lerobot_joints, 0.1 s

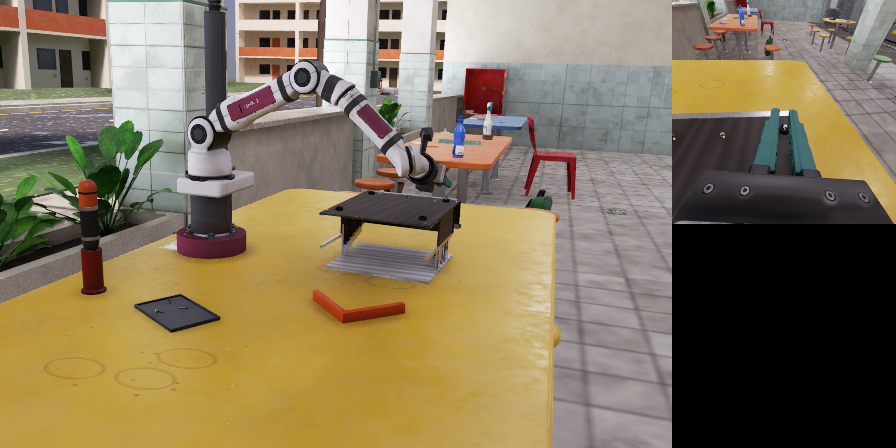R joints 7 57 73 51 90 27, 538 168 948, 17 93 -32, 98 -19 -3, 12. Camera 773 -1317 1193, -31 92 -23, 94 33 3
{"j1.pos": 6.6, "j2.pos": 57.5, "j3.pos": 73.4, "j4.pos": 51.2, "j5.pos": 89.8, "j6.pos": 26.6, "grip.pos": 14}

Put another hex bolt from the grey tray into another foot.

{"j1.pos": 10.6, "j2.pos": 50.6, "j3.pos": 80.1, "j4.pos": 46.2, "j5.pos": 89.3, "j6.pos": 30.5, "grip.pos": 14}
